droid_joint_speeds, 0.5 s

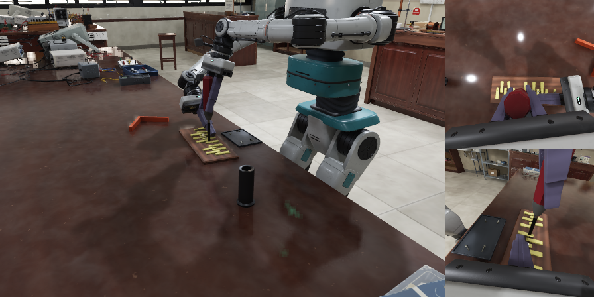R joints 58 37 -78 75 -57 53 -81, 498 -34 34, -4 81 -58, 100 6 0, 0. L joints 91 11 -93 87 -108 85 -98, 534 3 146, 32 3 -95, 9 -100 0, 33. Torso joints 335. Base. Camera 973 1037 489, -40 -82 -40, -90 44 0

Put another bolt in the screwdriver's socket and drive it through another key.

[0.00, 0.00, 0.00, 0.00, 0.00, 0.00, 0.00, 1.00, 0.00, 0.00, 0.00, 0.00, 0.00, 0.00, 0.00, 1.00, 0.000, 0.000, 0.000, 0.000]
